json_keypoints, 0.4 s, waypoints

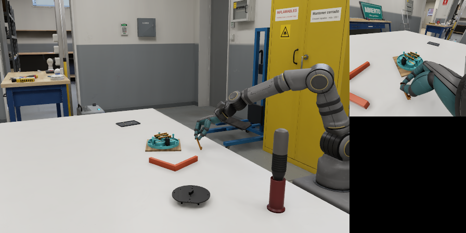R 480 -315 65, 56 27 -78, 37 -93 -6, 0, tips 13 32 104, 14 46 105, 6 38 54. Base. Camera 1068 773 448, -40 -89 -23, -91 41 -1
{"arm": {"points": [412.3, -346.8, 158.3, 476.1, -305.3, 65.1, 483.4, -323.8, 63.9], "thumb": [13.2, 32.2, 103.7], "index": [13.9, 46.3, 105.2], "middle": [5.7, 37.7, 54.4]}, "base": [0.0, 0.0, 0.000]}

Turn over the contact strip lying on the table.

{"arm": {"points": [392.6, -353.4, 132.9, 475.5, -305.6, 59.8, 483.1, -324.1, 59.0], "thumb": [13.1, 36.8, 102.7], "index": [14.0, 41.5, 102.8]}, "base": [-0.2, 0.1, 0.000]}
